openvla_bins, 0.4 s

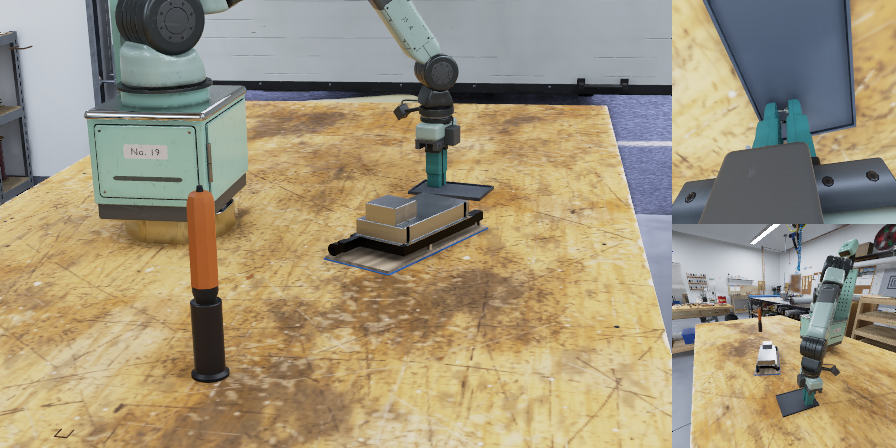R 204 -89 2127, 3 95 31, -51 28 -81, 11. Camera 570, -2 -95 -30

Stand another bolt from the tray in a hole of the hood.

128 127 128 128 128 128 46
